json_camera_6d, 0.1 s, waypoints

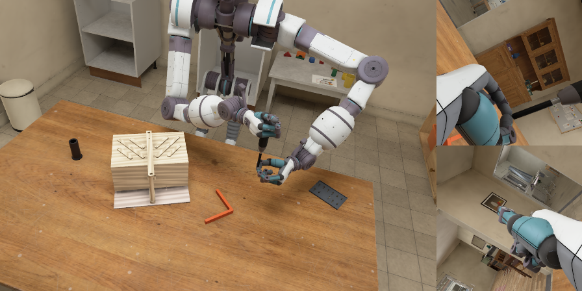R 244 -62 1193, 98 13 -16, -20 60 -77, 0, tips 85 117 98, 32 59 91, 7 51 80. L 145 91 1327, -98 -15 -13, 2 -74 67, 0, tips 24 -50 133, 28 -66 135, 9 -55 82. Base. Camera 1150, 8 -75 -65
{"right": {"position": [0.244, -0.062, 1.193], "rotation": [0.004, -0.786, -0.618, -0.201, 0.605, -0.771], "gripper": 0.000, "thumb": [0.085, 0.117, 0.098], "index": [0.032, 0.059, 0.091], "middle": [0.007, 0.051, 0.080]}, "left": {"position": [0.145, 0.091, 1.327], "rotation": [0.194, -0.658, -0.728, 0.023, -0.739, 0.674], "gripper": 0.000, "thumb": [0.024, -0.050, 0.133], "index": [0.028, -0.066, 0.135], "middle": [0.009, -0.055, 0.082]}, "base": [0.000, 0.000, 0.000]}

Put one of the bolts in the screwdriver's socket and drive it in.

{"right": {"position": [0.242, -0.052, 1.183], "rotation": [0.015, -0.795, -0.607, -0.384, 0.556, -0.738], "gripper": 0.000, "thumb": [0.084, 0.117, 0.099], "index": [0.032, 0.059, 0.087], "middle": [0.008, 0.054, 0.078]}, "left": {"position": [0.145, 0.091, 1.328], "rotation": [0.203, -0.660, -0.724, 0.033, -0.734, 0.678], "gripper": 0.001, "thumb": [0.025, -0.052, 0.131], "index": [0.028, -0.063, 0.134], "middle": [0.009, -0.055, 0.081]}, "base": [0.000, 0.001, 0.000]}
